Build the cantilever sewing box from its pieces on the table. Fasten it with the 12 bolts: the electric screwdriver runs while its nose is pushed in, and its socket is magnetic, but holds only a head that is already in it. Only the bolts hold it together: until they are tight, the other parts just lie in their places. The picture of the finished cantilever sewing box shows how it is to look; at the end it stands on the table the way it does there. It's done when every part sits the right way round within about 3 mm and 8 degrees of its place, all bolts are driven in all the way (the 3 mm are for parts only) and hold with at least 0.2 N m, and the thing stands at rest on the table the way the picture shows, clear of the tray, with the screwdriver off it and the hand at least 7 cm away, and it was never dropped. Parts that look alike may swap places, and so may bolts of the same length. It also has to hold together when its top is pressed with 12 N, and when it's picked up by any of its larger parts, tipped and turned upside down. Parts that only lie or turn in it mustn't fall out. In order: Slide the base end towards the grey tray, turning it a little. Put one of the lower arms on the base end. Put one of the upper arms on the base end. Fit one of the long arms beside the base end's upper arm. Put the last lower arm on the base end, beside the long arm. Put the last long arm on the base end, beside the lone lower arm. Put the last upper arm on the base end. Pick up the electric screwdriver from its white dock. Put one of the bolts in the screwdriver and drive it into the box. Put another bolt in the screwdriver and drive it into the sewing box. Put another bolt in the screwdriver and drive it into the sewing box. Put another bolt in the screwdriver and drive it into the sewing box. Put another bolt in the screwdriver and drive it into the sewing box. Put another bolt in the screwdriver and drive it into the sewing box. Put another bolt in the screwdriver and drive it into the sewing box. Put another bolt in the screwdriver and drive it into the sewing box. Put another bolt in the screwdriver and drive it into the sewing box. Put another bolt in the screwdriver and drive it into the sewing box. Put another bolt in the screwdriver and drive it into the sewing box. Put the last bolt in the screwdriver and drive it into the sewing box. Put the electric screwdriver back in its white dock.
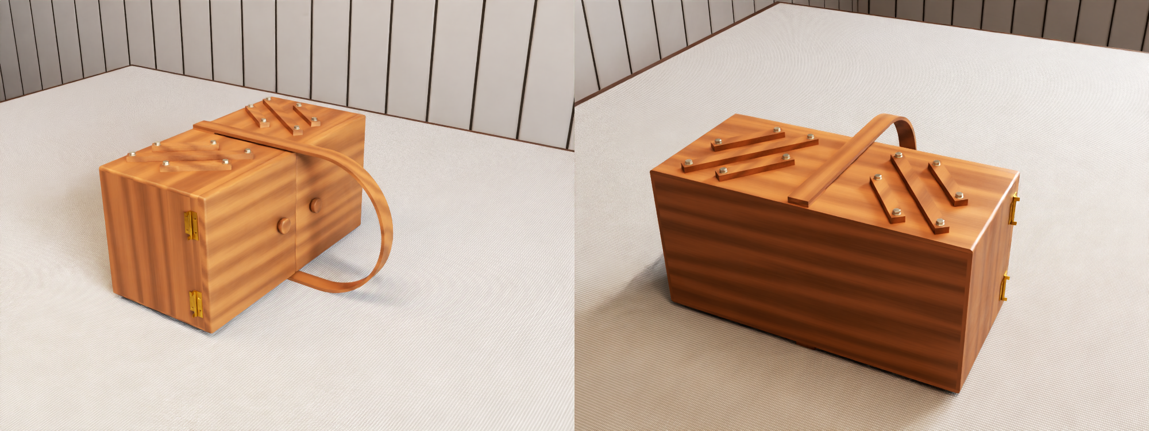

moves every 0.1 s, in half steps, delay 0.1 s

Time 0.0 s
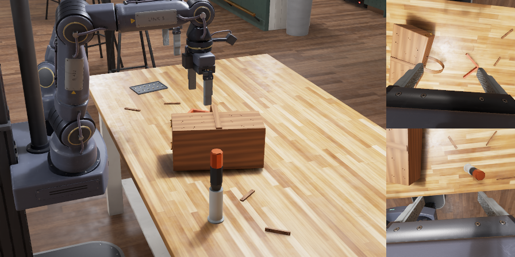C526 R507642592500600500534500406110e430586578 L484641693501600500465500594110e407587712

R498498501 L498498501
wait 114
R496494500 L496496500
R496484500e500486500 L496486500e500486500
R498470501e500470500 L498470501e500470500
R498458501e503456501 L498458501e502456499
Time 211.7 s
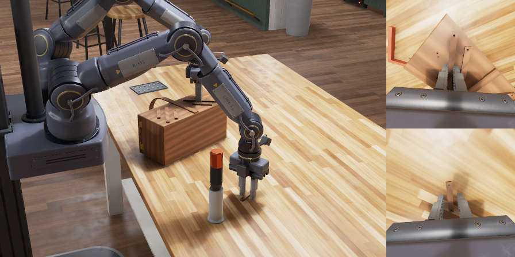C526 R543727598500600500582500442026e497604598 L507688693500600500487500401010e448582671

L497504499500500500500
R497498499500500500500
hold
hold
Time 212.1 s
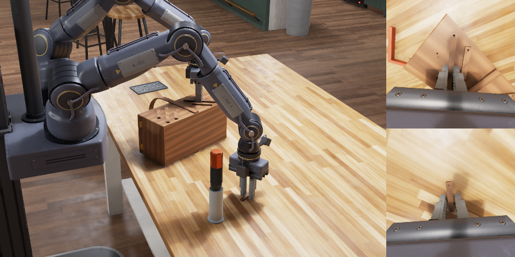C526 R543727598500600500581500442012e497604598 L507688693499600500487500401010e448583671

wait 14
L497502499500500500514
L497500499500500500507
hold
hold
R498498501
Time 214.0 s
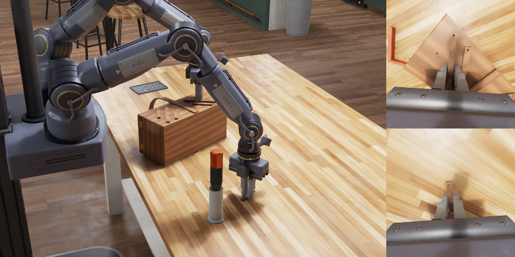C526 R543727598500600500581500442010e497604598 L507688693499600500487500401022e448583671

hold
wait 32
R498492501 L496492502
R498476501 L498480501
R496452502503500501500 L495468494490502498500
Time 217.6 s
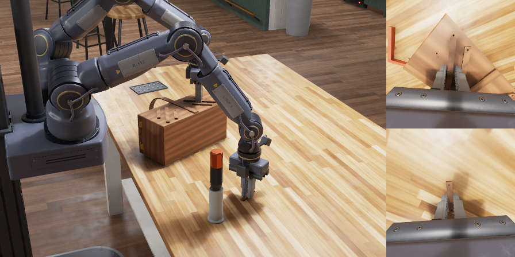C526 R543726598500600500581500442010e497604598 L507688693499600500487500401017e448582671

R497426506508500503500 L487458480469508493500
R494410510511498503500 L479454464452514491500
R491398514514498504500 L474454450441516486500
R487392514517498507500 L468454440434516483500
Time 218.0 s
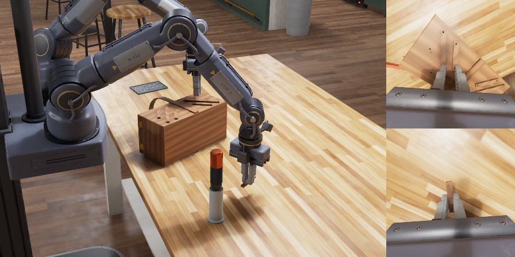C526 R543712599499600505582504442010e492594595 L504680689502598480481481404017e443575681

R485392515520498508500 L464454435435516480500
R484390517521496509500 L461452430433516476500
R482392521523496508500 L460454433433516476500
R481394524524498508500 L459458436432514475500
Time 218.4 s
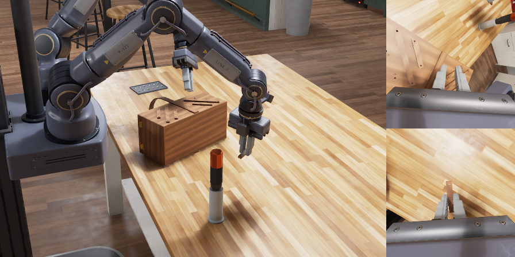C526 R540688603493598519582516445010e484581586 L497670674511576436464443426017e436570702

R479394525524498508500 L457458435433510472500e507534569
R474396527524496508500 L458458436433508472500
R468398530525496509500 L459460440432506470500
R467400536525496509500e467474488 L461464448434504469500
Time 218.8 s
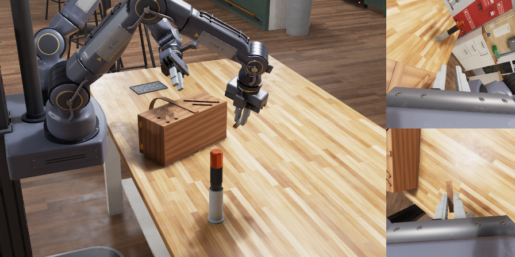C526 R536665608488593536582530451010e475573580 L489662660515535407445425463017e437576717

R464400539525496509500 L466468457437500470500
R462400543527498508500 L473472467444498475500
R461406546527498508500 L483480480459498483500
R456408550529496507500 L488488490474498489500
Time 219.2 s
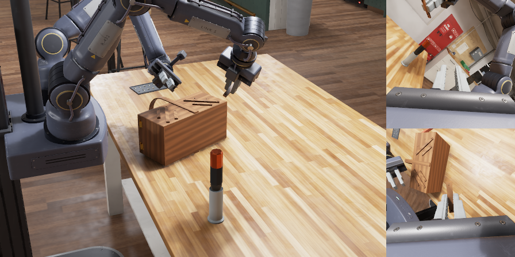C526 R528643616481583552581543460010e467567577 L482655650516487402429430498017e444592728

R450412556529496507500 L495494498487500493500
R445420558531498508500
R438430567534496509500 L497500499500500500500
R433452569537496510500
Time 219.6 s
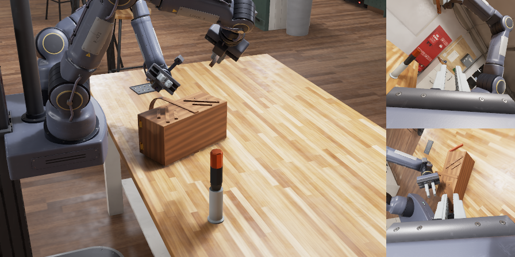C526 R518624628475568569579556473010e458562574 L481653649516474405425434505017e447599730

R429486571539498509500
R434524564539498509500
R445558554537498510500
R458580540533498507500 L498498501
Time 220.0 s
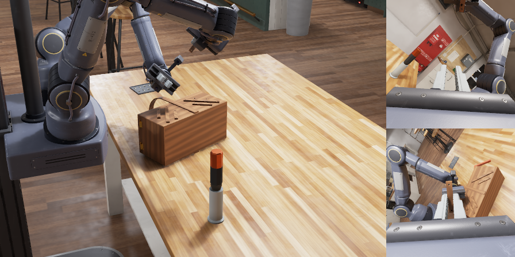C526 R503621643469544584575566493010e454561572 L481654649516474405425434505017e447599730

R472588528529500507500
R480590517526500507500e580554510
R484590508523500506500
R488580504520500503500
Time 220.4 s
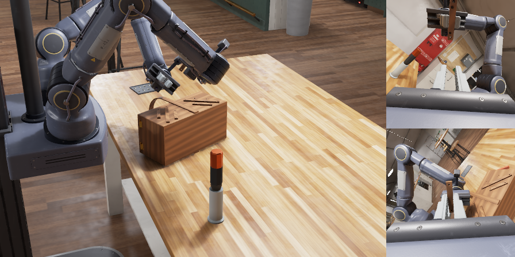C526 R497640650466521592570570510010e469570573 L481653649516475405425434505017e447599730

R493562504514500501500
R495540503510500502500
R496516502
hold
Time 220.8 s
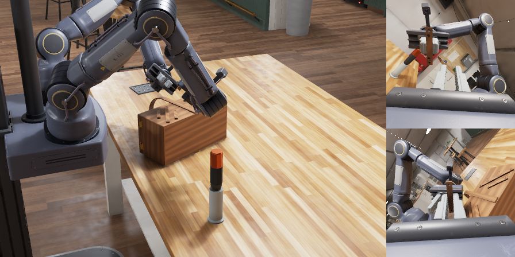C526 R495654651466509594569570519010e482582573 L481653649516475405425434505017e447598730

hold
hold
hold
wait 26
B500501500
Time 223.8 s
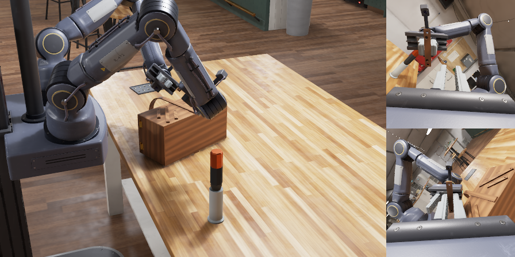C526 R495654651466509594569570518010e482582573 L481653649516475405425434505017e447599730

B500509500
B500523499
B500537499
B500548499
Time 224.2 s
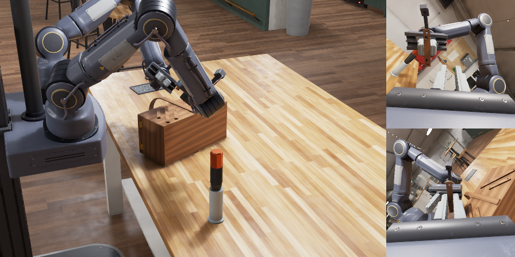C526 R493654657466508594569570518010e480582577 L479653654516475404425434505017e445599734

B500552499
B500552498
B500547499
B500535499
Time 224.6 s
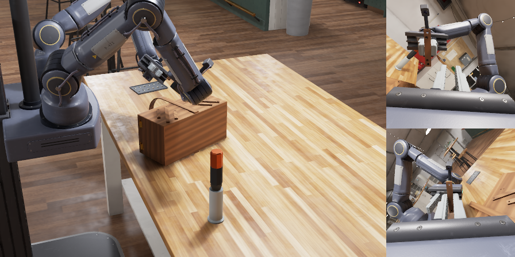C526 R485654679467509594569570518010e472582597 L471653676515474405425434506017e438599755

B501520499
hold
hold
hold
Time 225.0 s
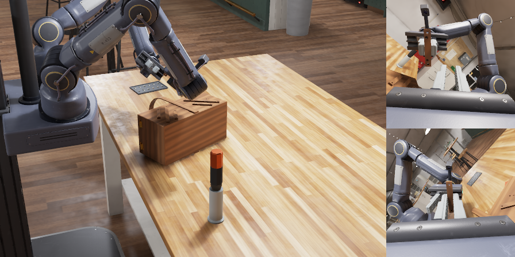C526 R483654685467509594569570518010e469582606 L469653683515475404425434506017e435599764

hold
hold
hold
hold
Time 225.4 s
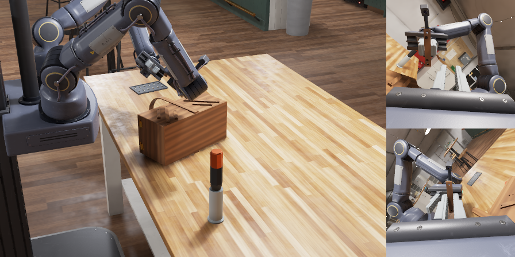C526 R483654685467509594569570518010e469582606 L469653683515475404425434506017e435599764

hold
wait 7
R499502503488502504500 L497502504508498494500
R502506504475502509500 L495504507518496484500
R505514509457506516500 L489510522534496471500
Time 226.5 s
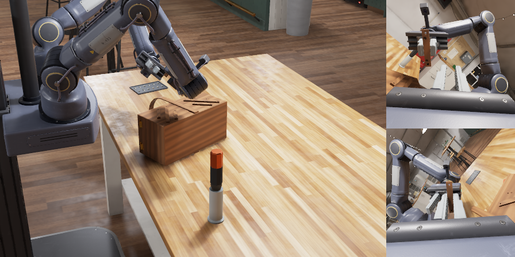C526 R483655685467514593567573513010e468581607 L469654683515478404423436502017e434598764

R509524513440512523500 L484518538547496460500
R516528517432518525500 L481524553554498453500
R521530518430522521500 L481528562556502452500
R524532519431526518500 L477528568556508452500
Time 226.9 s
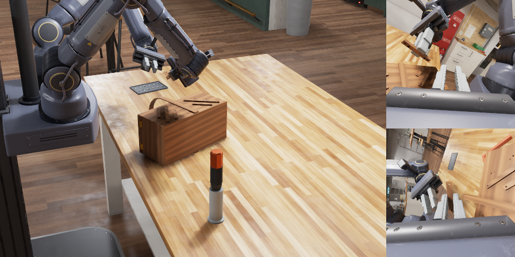C526 R486660688471548583554580472010e461572615 L465658692515509402408466483017e425585764

R526532520432532518500 L476528574556514452500
R525530518432538513500 L473528578557520454500
R525530516433540510500e467484605 L474526579558524456500
R524528515435544505500 L472526580557528459500
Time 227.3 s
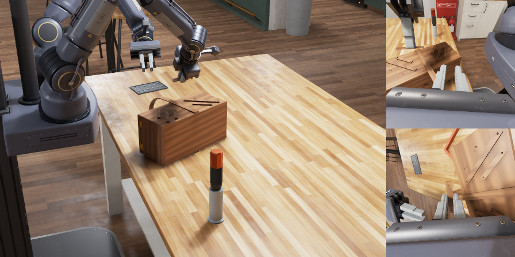C526 R492667693481582555532558425010e455566630 L461665709514545412401508489017e413573762

R523526513437546501500 L474524579555532462500
R522526511439546496500 L474524579554538465500
R523524508442546492500 L475524581556542468500
R518520509458536493500 L475524581556544473500
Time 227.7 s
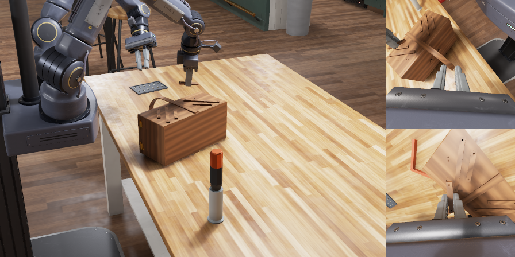C526 R498673696493599516501516401010e447567657 L455670728511574434409534524017e403565758

R512520510477522494500 L476522578553546477500
R507514505489510497500 L477520576553552481500
L478520575554554487500
L481516567553554493500
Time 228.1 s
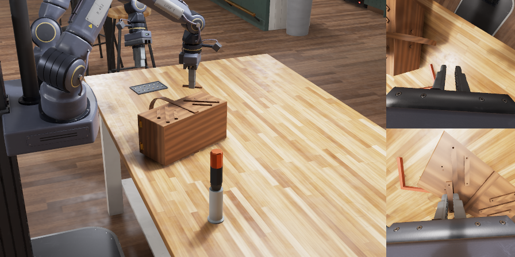C526 R501677698498600499487499401010e443573672 L450674746506594466432529568017e397561755

L483514554548552497500
R499500498 L487508539538542500500
L492504523528530501500
L496502509514516501500
